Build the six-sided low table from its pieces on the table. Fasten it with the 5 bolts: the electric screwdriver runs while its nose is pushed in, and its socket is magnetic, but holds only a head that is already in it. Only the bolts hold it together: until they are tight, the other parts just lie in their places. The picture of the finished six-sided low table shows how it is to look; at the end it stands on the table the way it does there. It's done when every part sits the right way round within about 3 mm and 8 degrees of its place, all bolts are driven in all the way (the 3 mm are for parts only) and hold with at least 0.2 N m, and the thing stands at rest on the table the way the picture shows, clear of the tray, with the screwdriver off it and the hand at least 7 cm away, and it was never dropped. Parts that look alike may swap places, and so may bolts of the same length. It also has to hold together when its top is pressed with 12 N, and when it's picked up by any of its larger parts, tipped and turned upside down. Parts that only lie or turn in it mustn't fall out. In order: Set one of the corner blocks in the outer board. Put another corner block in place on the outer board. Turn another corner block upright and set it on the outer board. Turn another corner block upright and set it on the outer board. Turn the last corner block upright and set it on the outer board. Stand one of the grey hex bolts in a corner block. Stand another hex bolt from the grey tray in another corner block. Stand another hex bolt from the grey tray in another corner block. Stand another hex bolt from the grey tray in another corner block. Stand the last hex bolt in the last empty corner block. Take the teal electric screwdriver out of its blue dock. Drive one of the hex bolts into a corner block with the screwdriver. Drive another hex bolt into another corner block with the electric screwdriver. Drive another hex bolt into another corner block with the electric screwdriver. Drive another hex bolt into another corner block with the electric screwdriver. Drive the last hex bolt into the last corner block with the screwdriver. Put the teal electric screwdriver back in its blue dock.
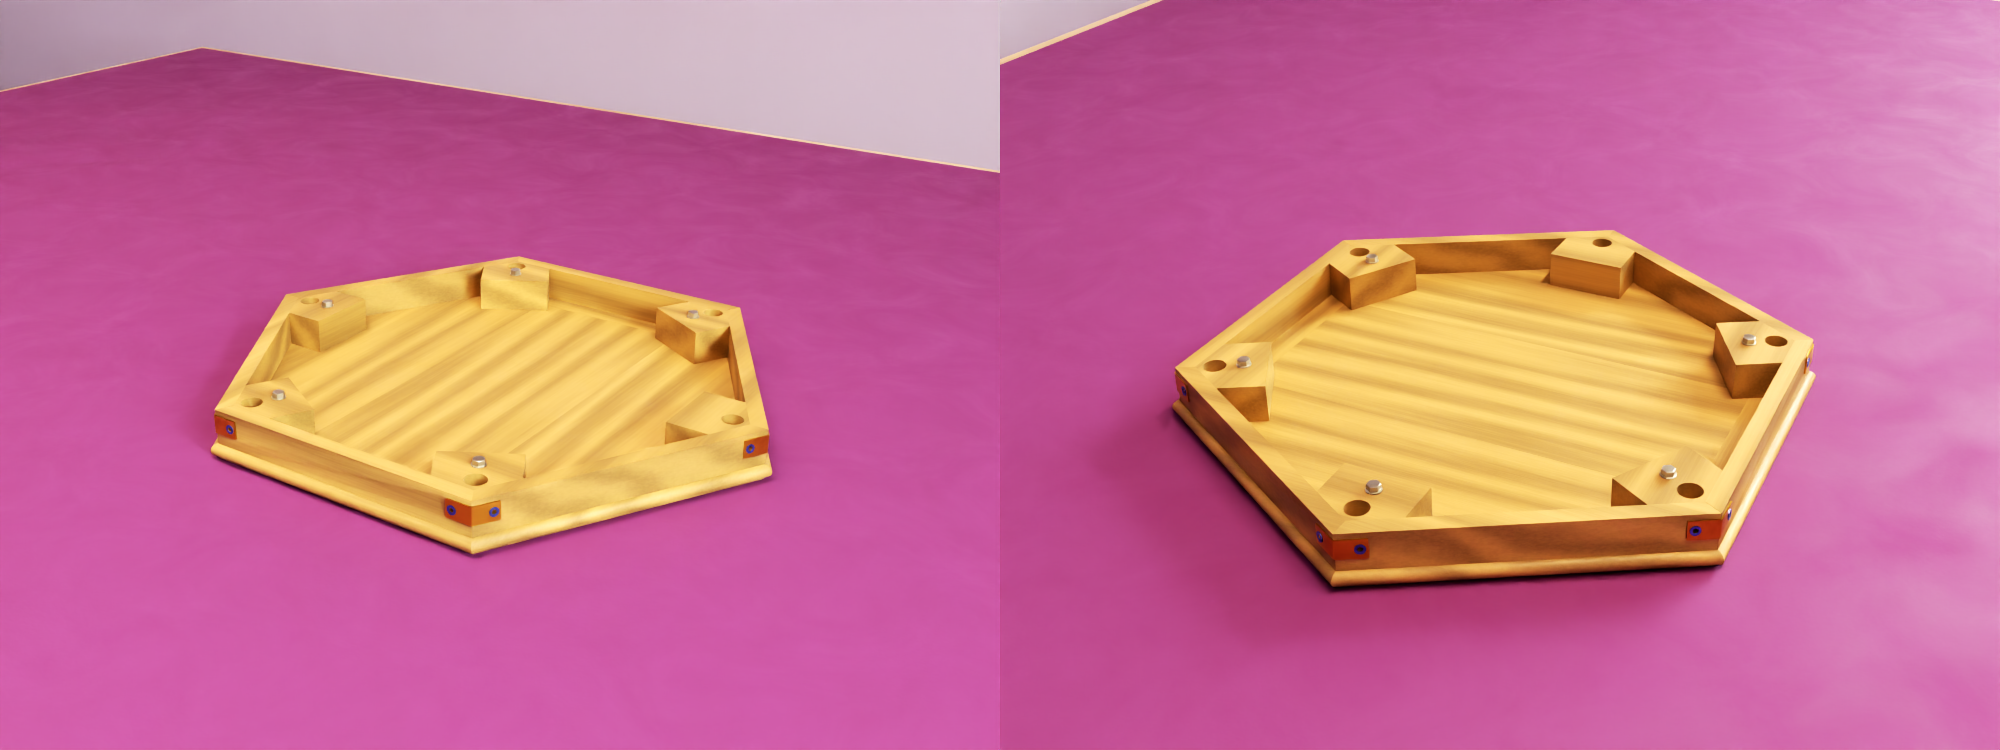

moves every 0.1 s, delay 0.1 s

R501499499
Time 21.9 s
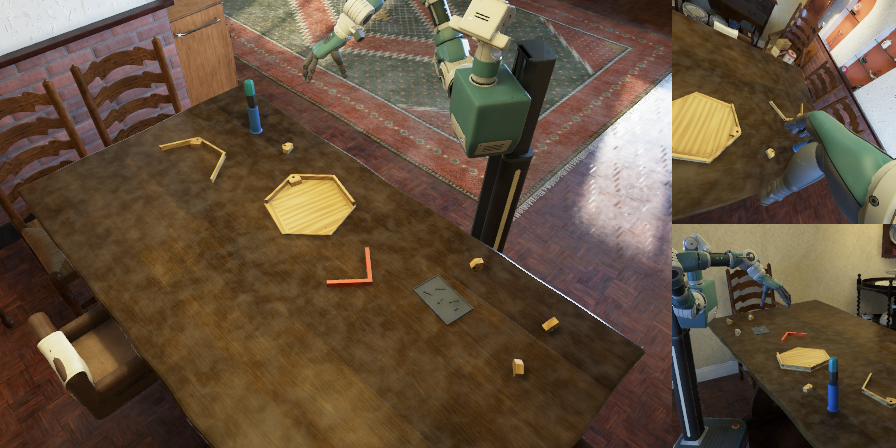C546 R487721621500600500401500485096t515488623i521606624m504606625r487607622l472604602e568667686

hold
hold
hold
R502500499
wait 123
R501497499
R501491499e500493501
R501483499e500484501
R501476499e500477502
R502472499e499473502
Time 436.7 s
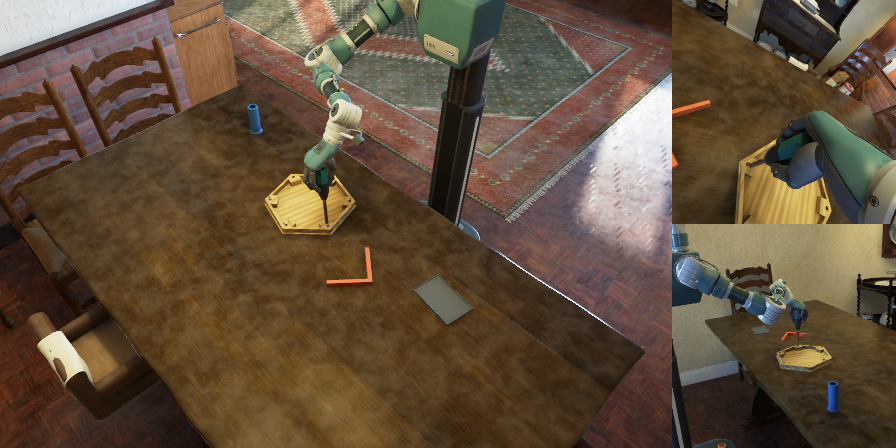C546 R483766543507599490409502459027t515525624i524566625m506567625r490543556l478542551e487723640

R501499501501516498500
R500499502500509499500
R500499502499498500500
R498500503497489500500e492497515
R499500503496484501500
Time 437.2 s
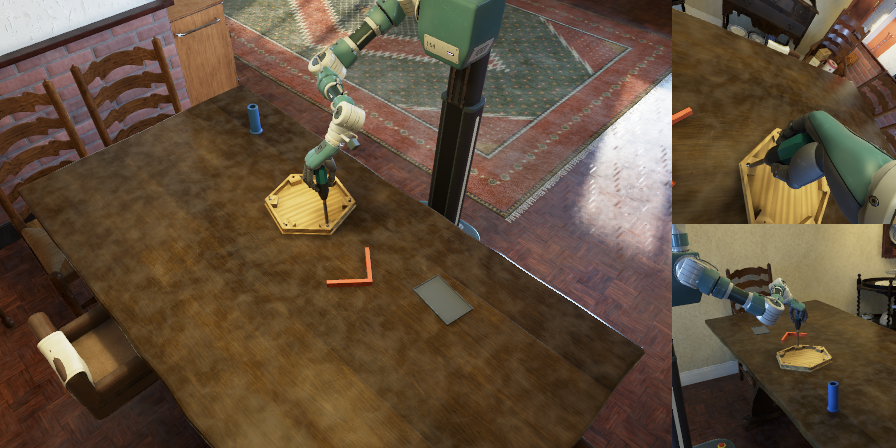C546 R482766544508599489404505471027t515525624i524566625m506567625r490543556l478542551e487724641

R499500504497482501500t503530489
R499499503497482501500
R498500504495483500500
R497500505494484499500
R494503510492487497500t502530489
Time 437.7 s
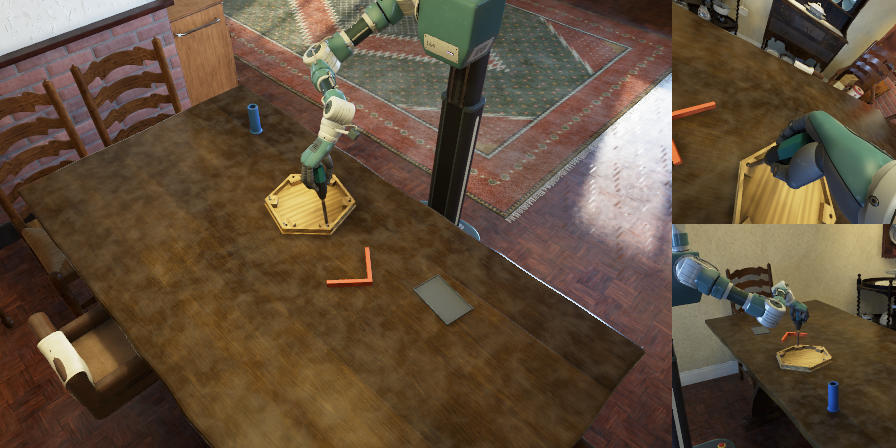C546 R481766545511598485416501445027t516525624i524566625m506567625r490543556l478542551e484723649

R490505514488490494500
R488507517486492492500e495500541
R488509517486493492500
R492506511490495494500
hold
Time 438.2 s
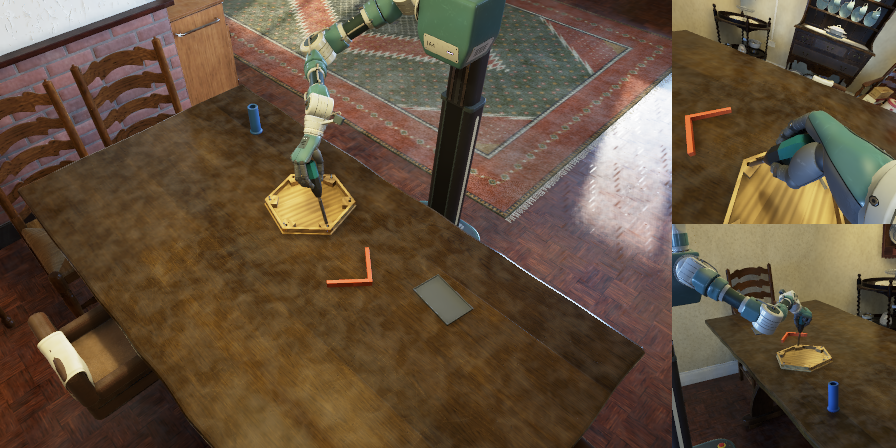C546 R476769552525592469428496431026t516525624i524566625m506567625r490543556l478542551e481723668

hold
hold
R501498500
R501497501
R505494496504500503500
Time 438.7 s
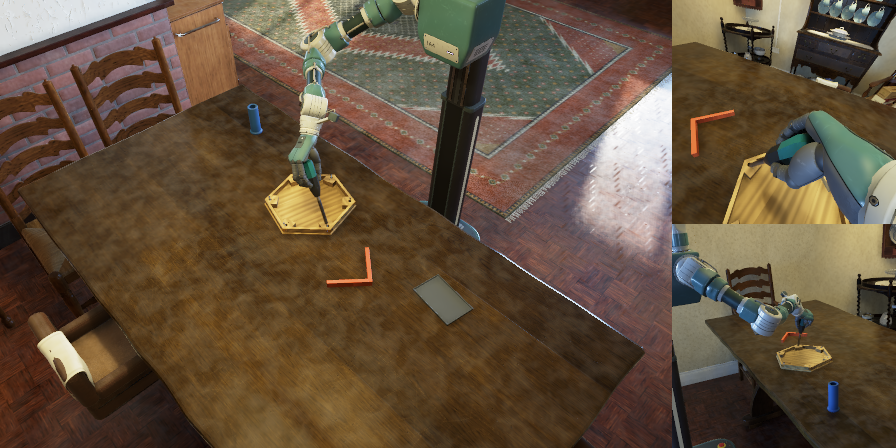C546 R475769553528590466429495429027t516525624i524566625m506567625r490543556l478542551e481723670

R510491488508500506500
R514490483511500508500
R514490482512500509500
R514490483511500509500t501530489
R514491483511500509500
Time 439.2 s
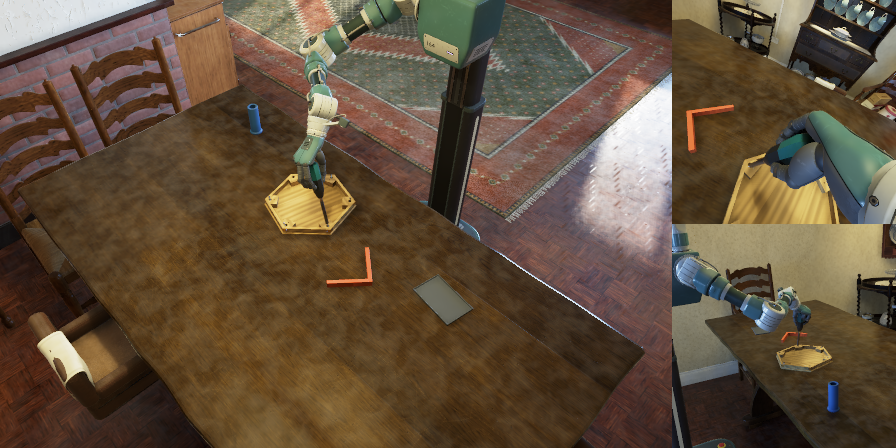C546 R479767547518596479430498429026t516525624i524566625m506567625r490543556l478542551e481722659

R514492483512500508500
R514492482511500508500
R510490488507500506500
R505488496503500503500
R501487501
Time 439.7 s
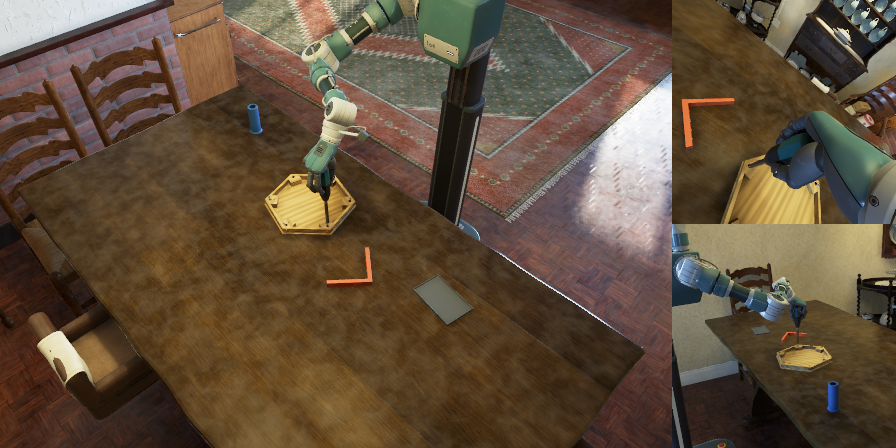C546 R484762539504600498429501429026t515525624i524566625m506567625r490543556l478542551e483718641

R501488501t502530489e497492498
R496491501
R489494503
R483496505
R481496506
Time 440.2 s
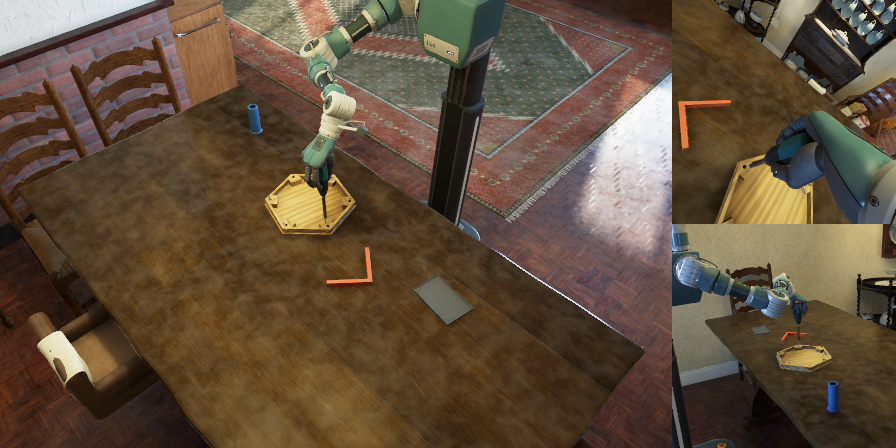C546 R481758541504600498430501429026t515525624i524566625m506567625r490543556l478542551e481715642

R482496505
R484496505
R490497503
R497499501
R501499500
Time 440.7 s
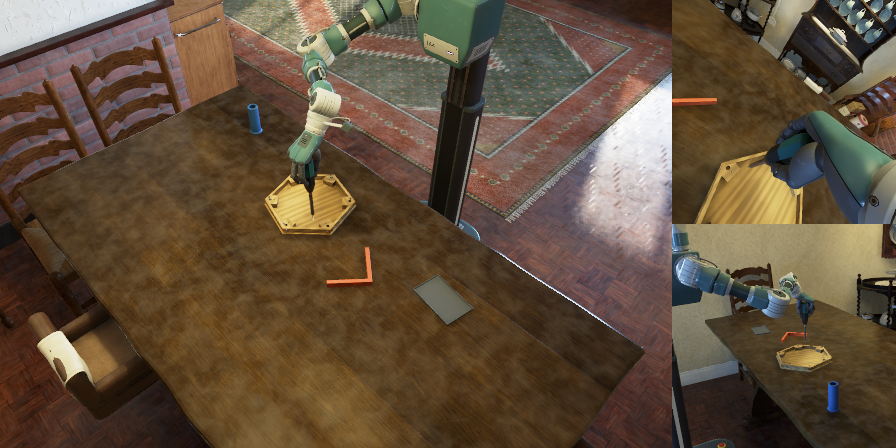C546 R473758543504600498430502429026t515525624i524566625m506567625r490543556l478542551e480714645

hold
hold
hold
hold
hold
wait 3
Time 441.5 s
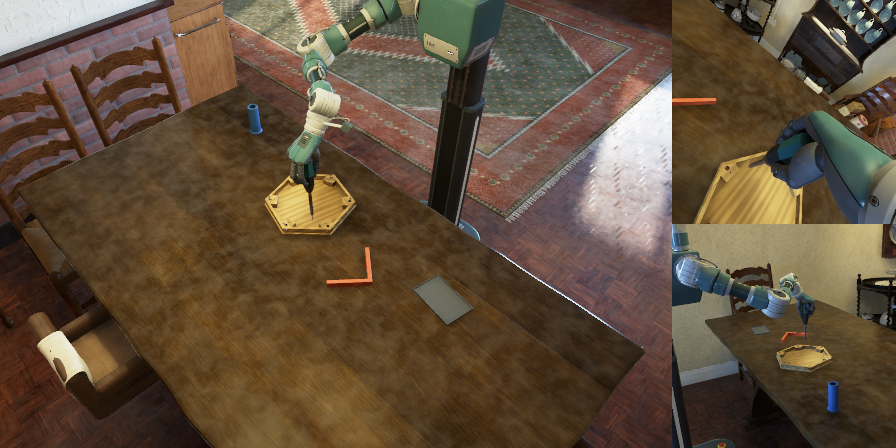C546 R473758543504600498430501429026t515525624i524566625m506567625r490543556l478542551e480714645

hold
hold
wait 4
Rt503530490
R500498500
R493498500t503530489i497484494
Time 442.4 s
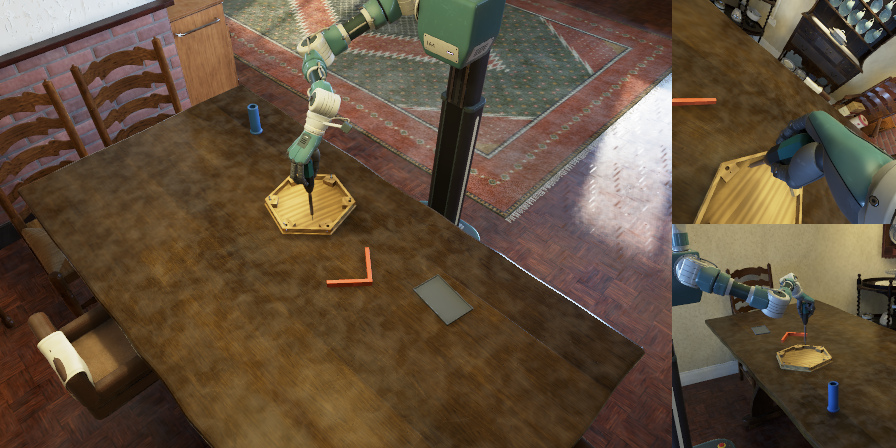C546 R473758543504600498430501429026t515525624i524566625m506567625r490543556l478542551e480714645

R484497500501501501500
R479497501501502502500
R480498500501502502500t502530489
R482500500i498484495
R484501500500501501500
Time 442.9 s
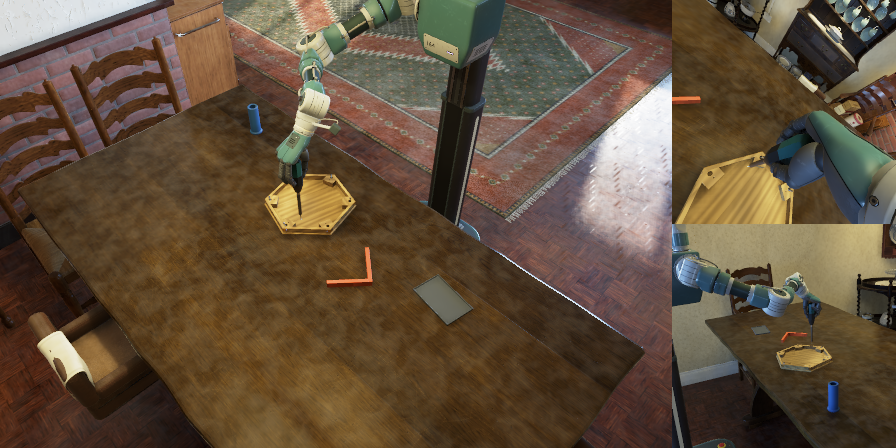C546 R462758543502600499428501431026t516525624i523566625m506567625r490543556l478542551e479712645

R486501500500502501500
R488501500
R492501499500501501500
R494501500
R497499500t501530489
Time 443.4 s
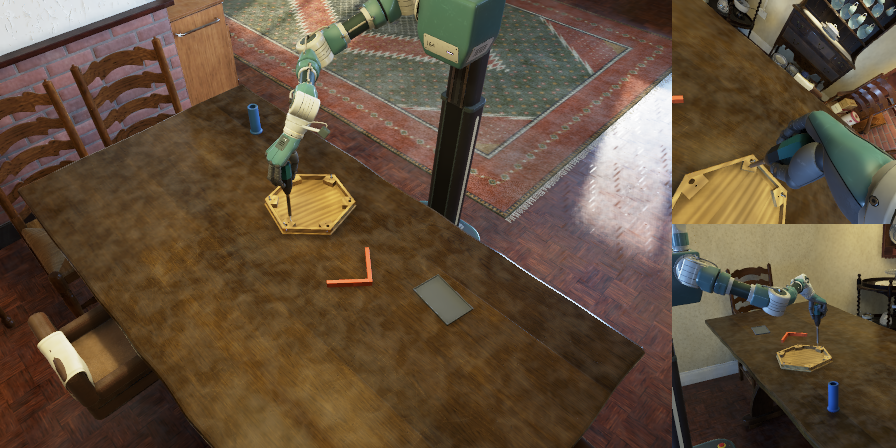C546 R456759543501600500426501432026t516525624i523566625m506567625r490543556l478542551e479712644

Rm500485494
hold
hold
hold
hold
hold
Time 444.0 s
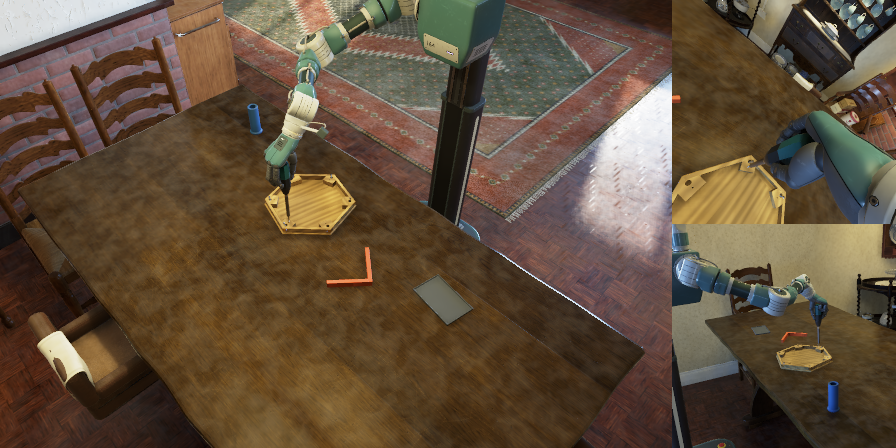C546 R455759543501600500426501432026t515525624i523566625m506567625r490543556l478542551e479712644

hold
hold
hold
hold
hold
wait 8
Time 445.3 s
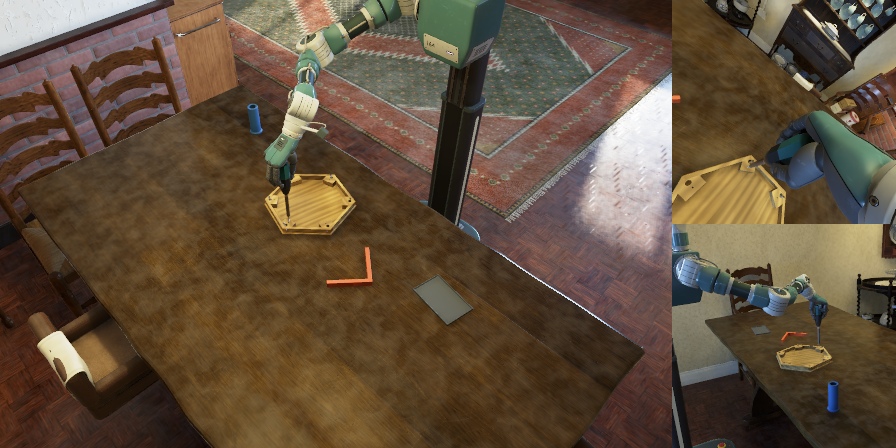C546 R455759543501600500426501432026t515525624i523566625m506567625r490543556l478542551e479712644

R502499501
R501499501
R501500501e499497498
R501500500
R501500500
R501500500
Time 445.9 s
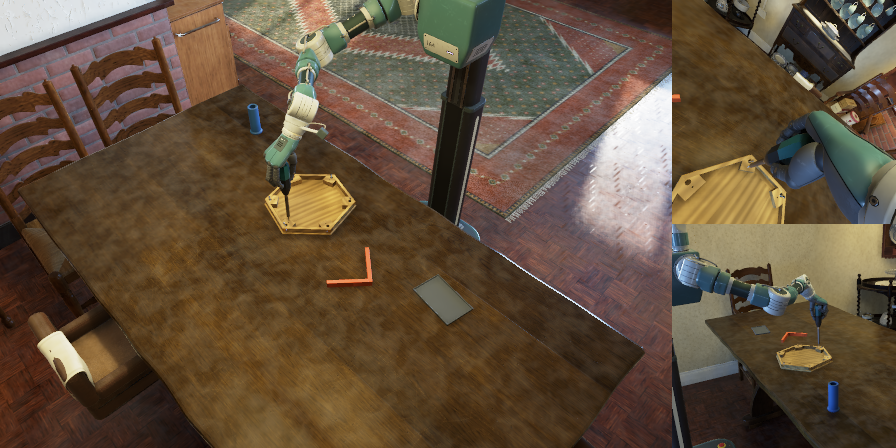C546 R455760543501600500426501432026t515525624i523566625m506567625r490543556l478542551e479711644

R501500500
R501500500
R501501500t501530489
R502502501
R502504500501500500500
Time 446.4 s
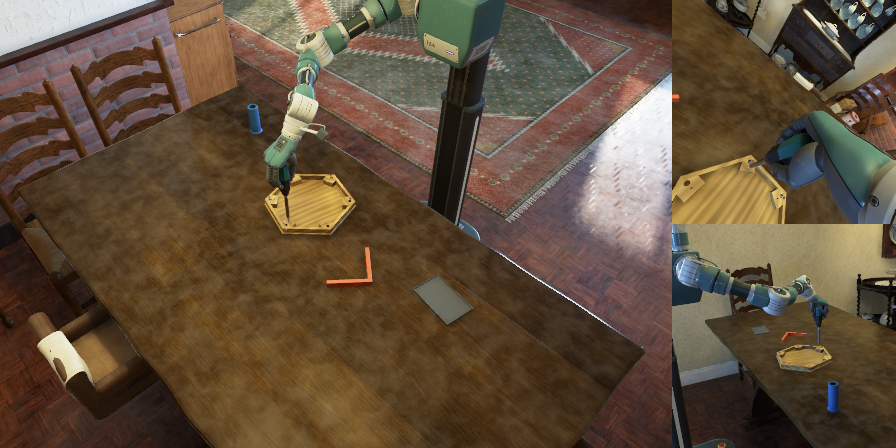C546 R455761543501600499426500432026t515525624i523566625m506567625r490543556l478542551e479712644

R501499501
R501498501500500500500
R501499501
hold
hold
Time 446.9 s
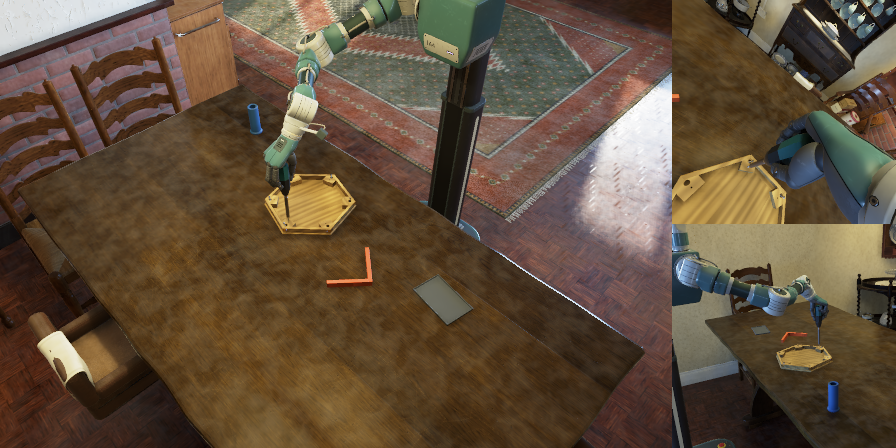C546 R455761543501600499426501432026t515525624i523566625m506567625r490543556l478542551e479712644

hold
hold
R502498501
R503496501
R503495500
hold
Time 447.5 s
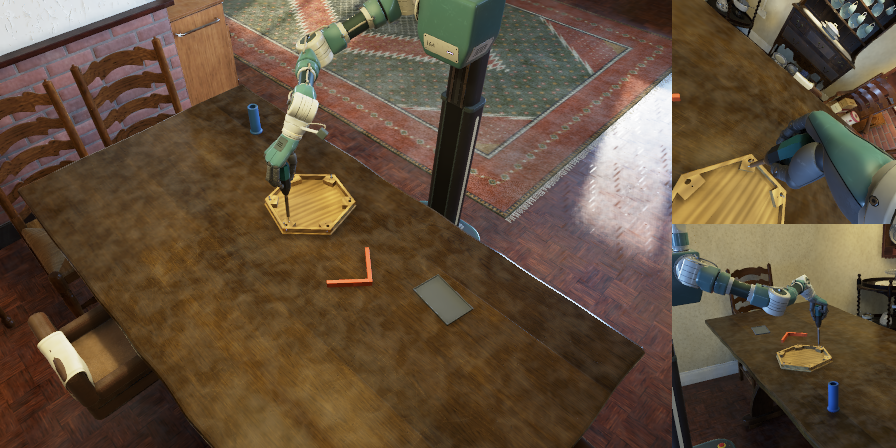C546 R455760544501600500426501432026t515525624i523566625m506567625r490543556l478542551e479712644

hold
hold
R501497500
hold
hold
hold
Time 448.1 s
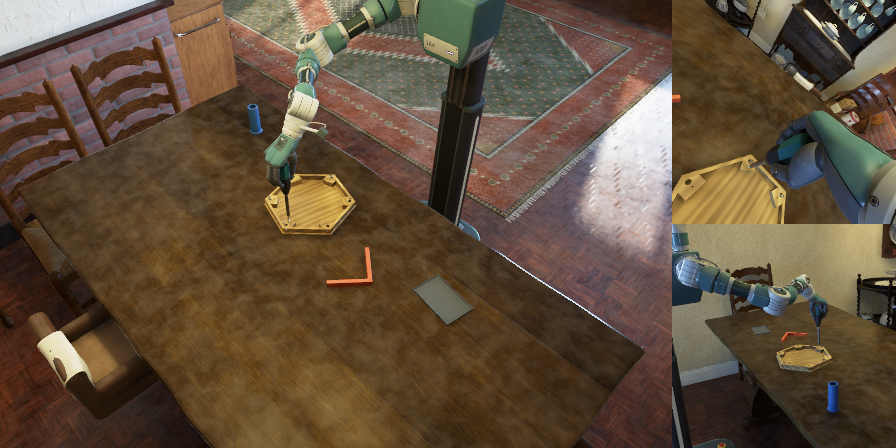C546 R455760543501600500426501432026t515525624i523566625m506567625r490543556l478542551e479711644

hold
hold
hold
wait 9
R501496499
R501496498
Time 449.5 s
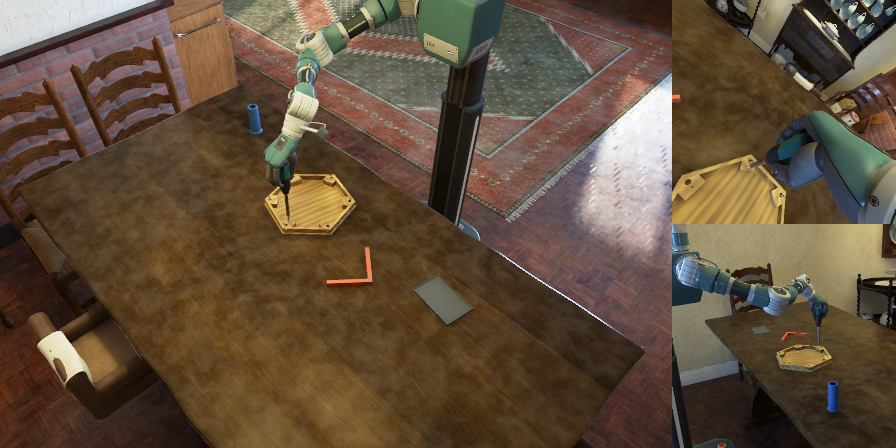C546 R455760543501600500426501432026t515525624i523566625m506567625r490543556l478542551e479711644

hold
hold
hold
Ri498485495
hold
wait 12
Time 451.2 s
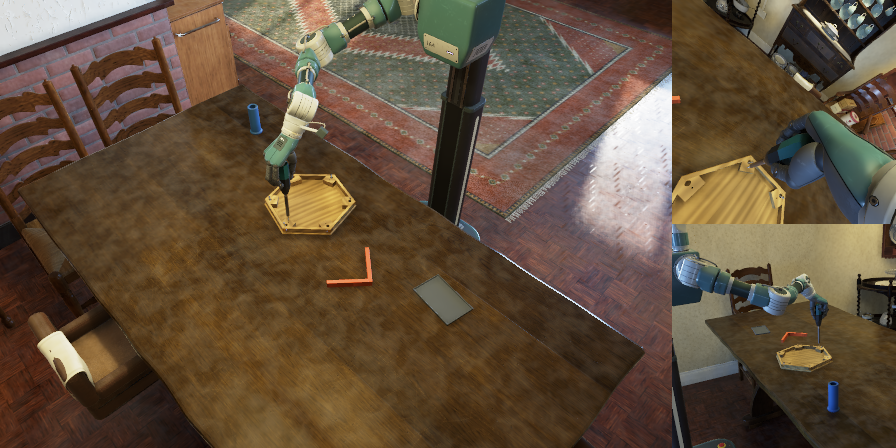C546 R455759543501600500426501432026t515525624i523566625m506567625r490543556l478542551e479711644

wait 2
R501500501
R501501501
R500502501
R500501500
R501501500
Rm499484493
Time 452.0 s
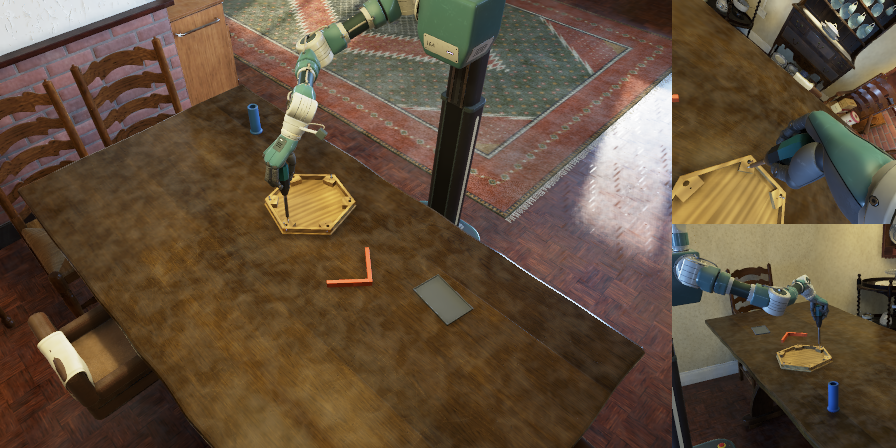C546 R454761543501600499426501432026t515525624i523566625m506567625r490543556l478542551e479712644

R502501501t502530489
R501502500
R501503500
R502498500
hold
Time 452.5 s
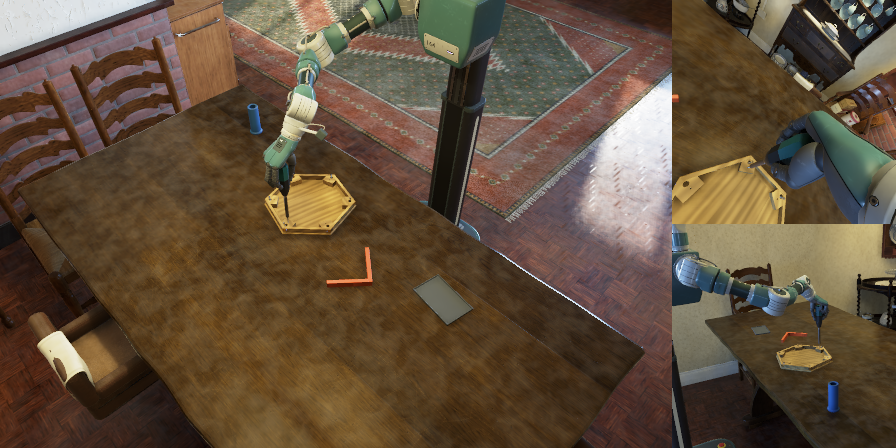C546 R454761543501600499427501432026t515525624i523566625m505567625r490543556l478542551e479712644

hold
hold
hold
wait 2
R501497500
R502495501
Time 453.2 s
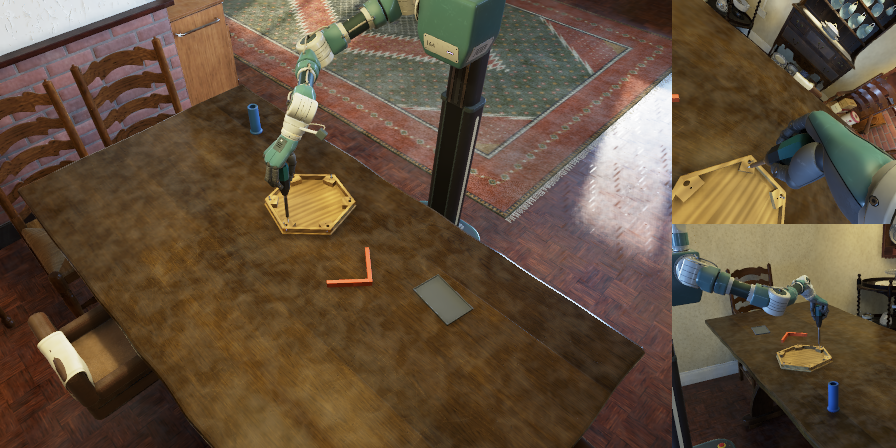C546 R454761543501600500426501432026t515525624i523566625m505567625r490543556l478542551e479712644

R502494500
hold
hold
R502498500
hold
hold
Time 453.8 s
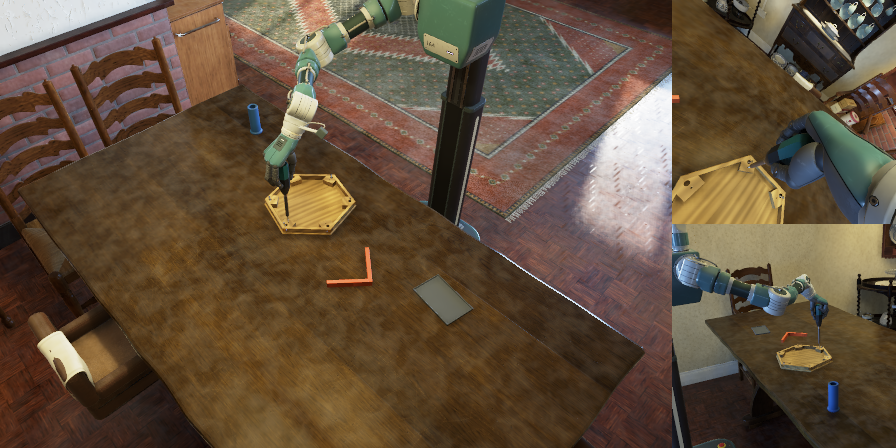C546 R455760543501600500426501432026t515525624i523566625m505567625r490543556l478542551e479711644

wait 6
Rt501530489
hold
hold
hold
hold
hold
R502498500
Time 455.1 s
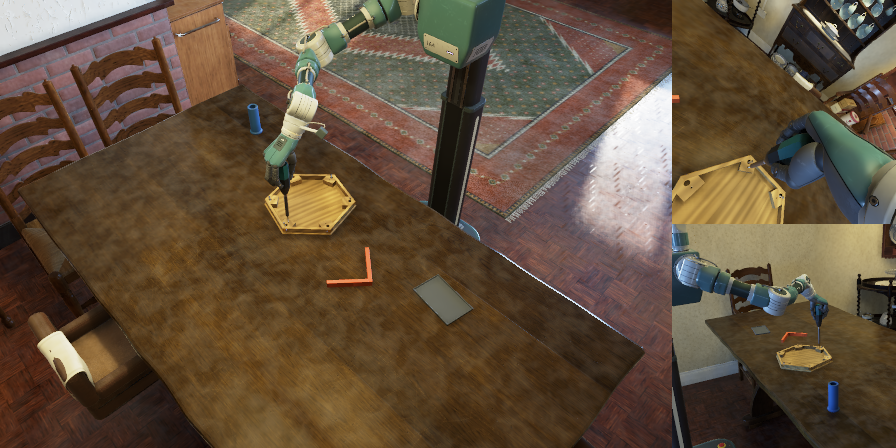C546 R455760543501600500426501432026t515525624i523566625m505567625r490543556l478542551e479711644

R503497499
R504497499
hold
hold
hold
hold
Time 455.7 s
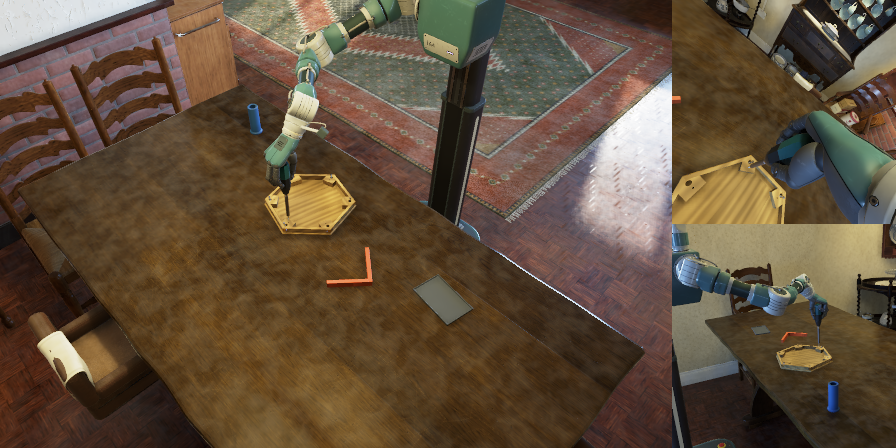C546 R455759543501600500426501432026t515525624i523566625m505567625r490543556l478542551e479711644

hold
hold
hold
hold
hold
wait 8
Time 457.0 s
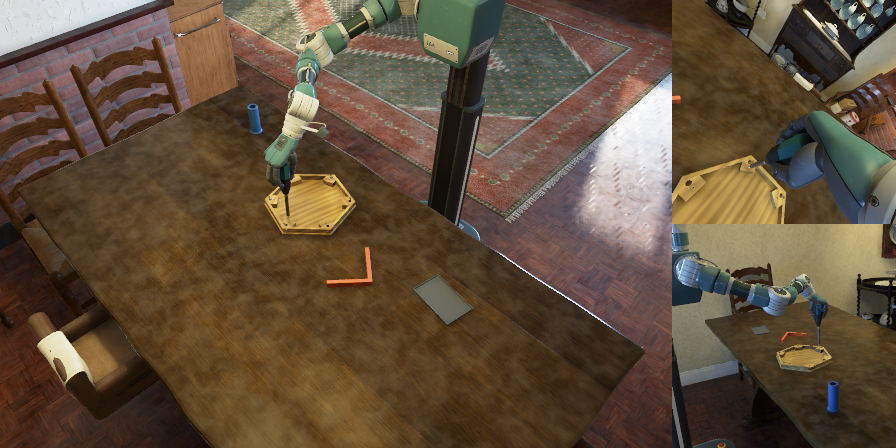C546 R455759543501600500426501432026t515525624i523566625m505567625r490543556l478542551e479711644

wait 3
R502499500
R502500499
R501501499
R501501500
R501501501
R501500501
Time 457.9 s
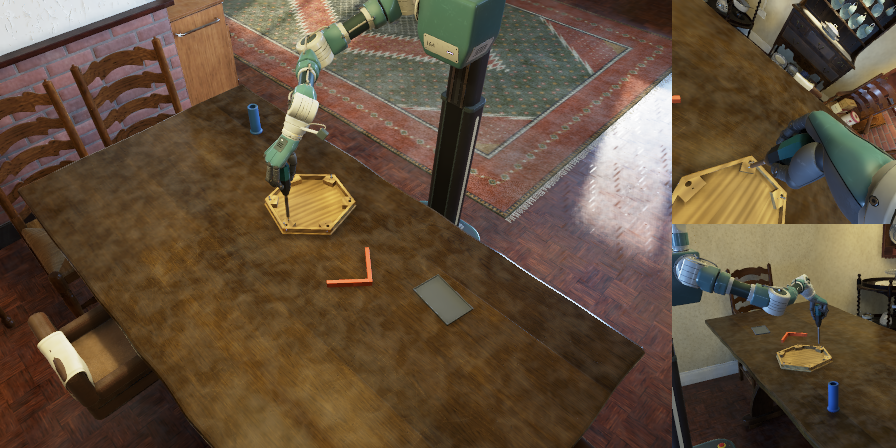C546 R455760543501600500426501432026t515525624i523566625m505567625r490543556l478542551e480712644

R501500500
R501501500
R502502500
R501504500
R501499501
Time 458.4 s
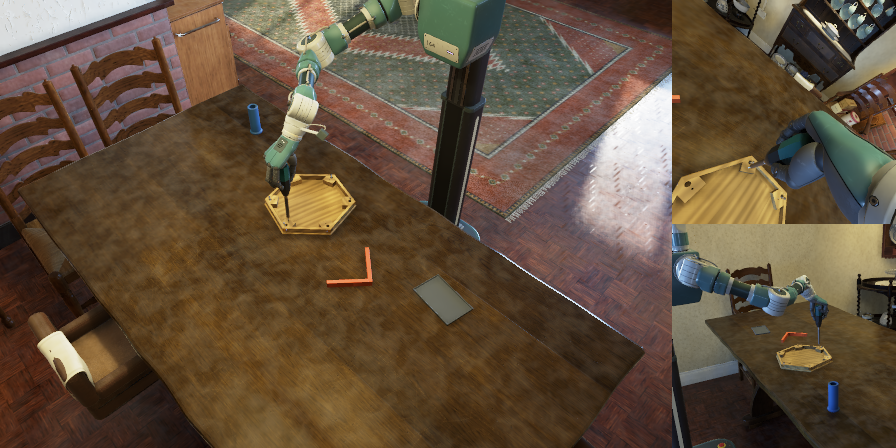C546 R455761543501600499426500432026t515525624i523566625m505567625r490543556l478542551e480712643

hold
hold
R502498500
hold
hold
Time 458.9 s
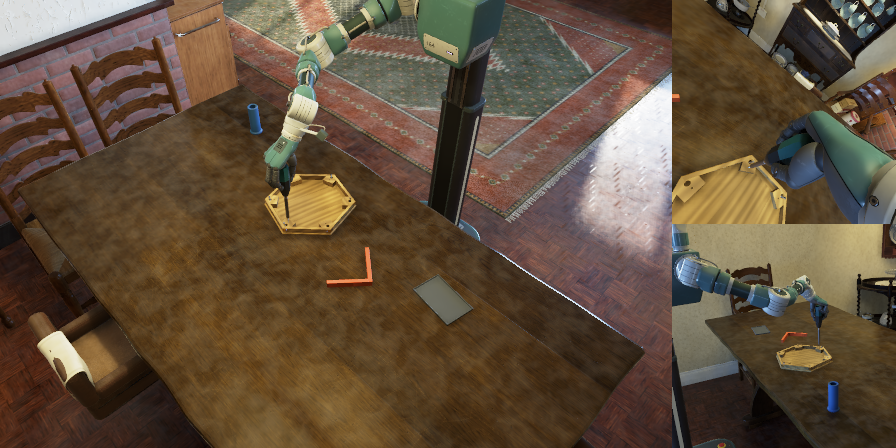C546 R455761543501600500426501432026t515525624i523566625m505567625r490543556l478542551e480712644

hold
R502497501
R502495501
R502494500
hold
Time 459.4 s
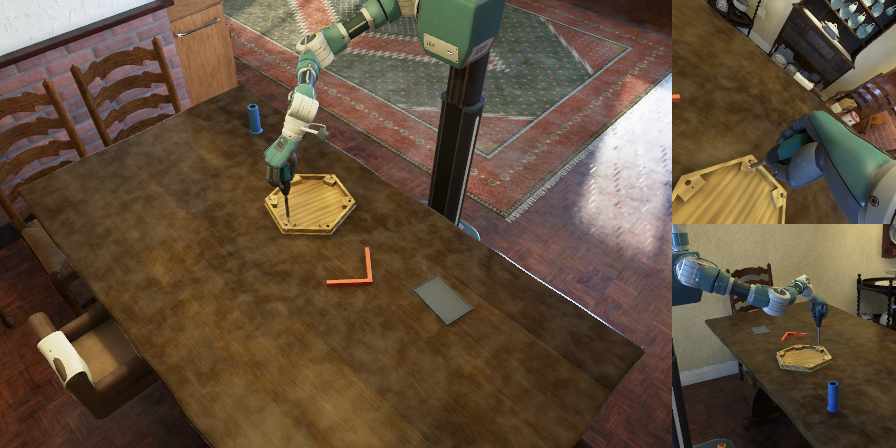C546 R455760543501600500426501432026t515525624i523566625m505567625r490543556l478542551e479712644

hold
R502498500
hold
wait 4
Rm501484493
hold
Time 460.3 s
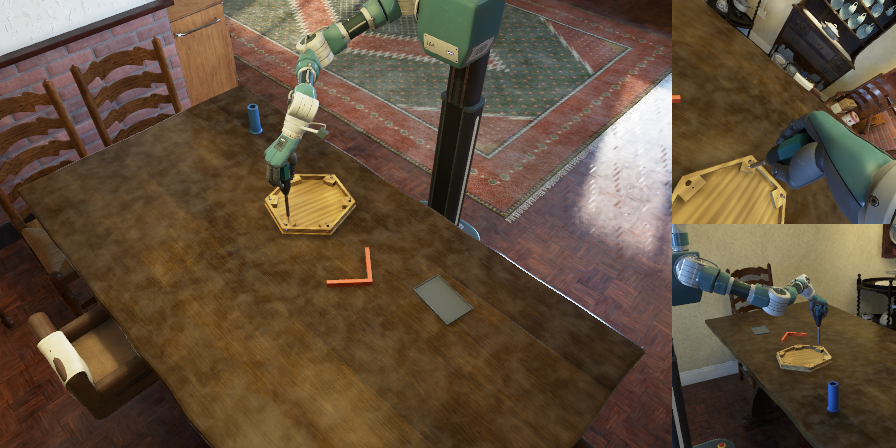C546 R455760543501600500426501432026t515525624i523566625m506567625r490543556l478542551e479712644

hold
Rm499485494
hold
hold
hold
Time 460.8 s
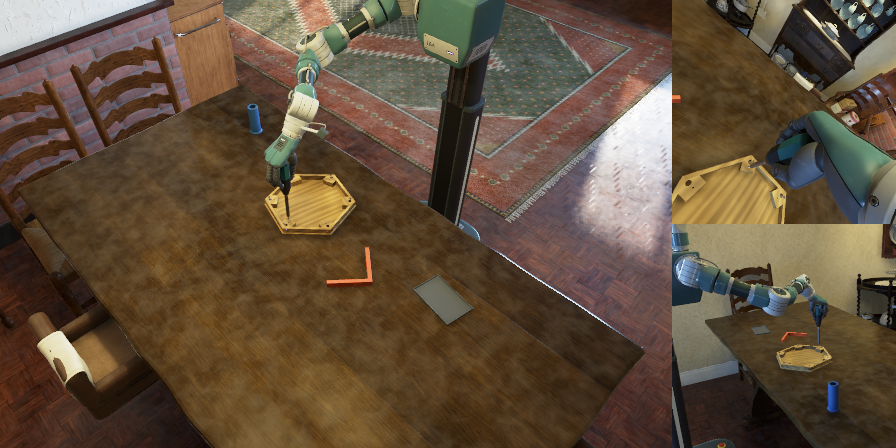C546 R455760543501600500426501432026t514525624i523566625m507567625r490543556l478542551e479712644

Rm499484493
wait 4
R501499501t502530489
R501500501
R501500500
R501500500
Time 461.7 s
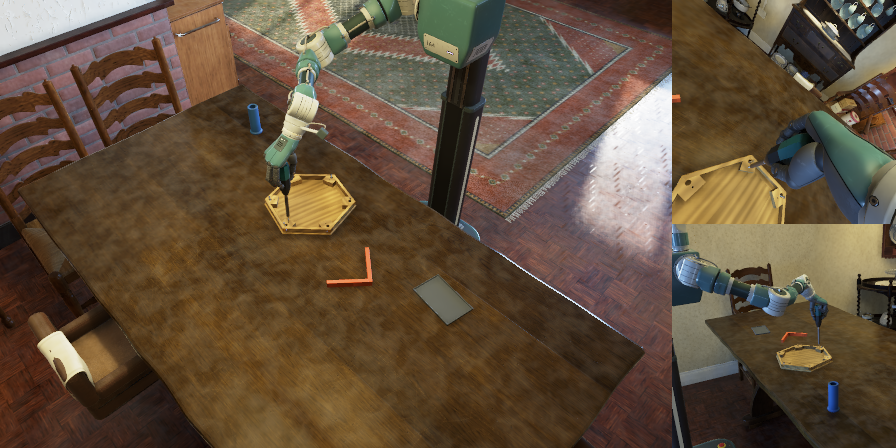C546 R455760543501600500426501432026t514525624i523566625m506567625r490543556l478542551e479712644

R501501500
R501501501
R501501501t503530489
R502501500
R502502500
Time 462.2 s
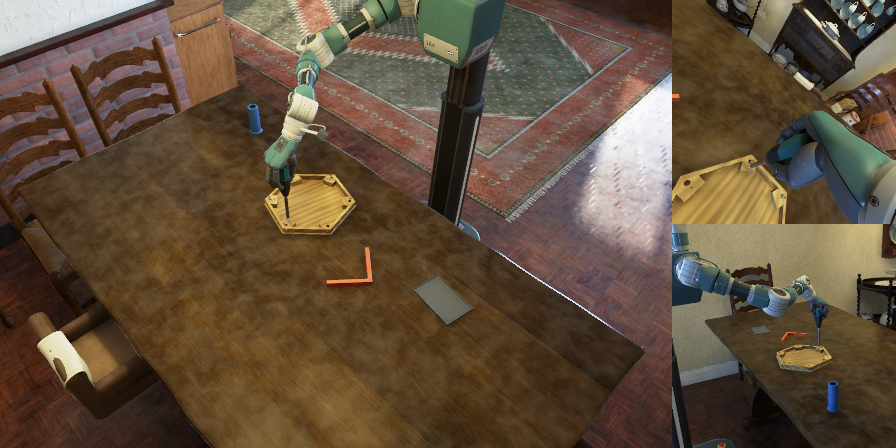C546 R455762543501600499426501432026t515525624i523566625m506567625r490543556l478542551e480713644

R502502499
R501502499
R501502499
R501501499
R501501499
